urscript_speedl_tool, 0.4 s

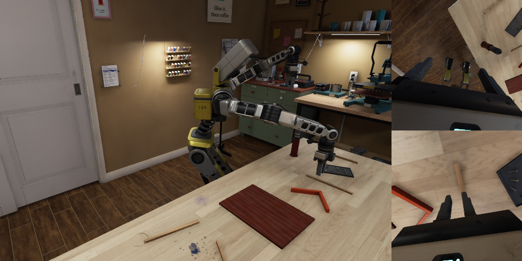R 618 620 1045, 0 100 0, 75 0 66, 25. L 599 283 1550, 0 100 0, -10 0 -99, 110. Base. Camera 679, 0 36 93, 100 0 0

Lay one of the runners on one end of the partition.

speedl(in_tool([-0.001, 0.033, 0.083, 0.00, 0.00, 0.00]), a=5) # right
rq_move(198) # right
speedl(in_tool([0.000, 0.000, 0.000, 0.00, 0.00, 0.00]), a=5) # left
rq_move(0) # left
set_base([0.000, 0.000, 0.000])
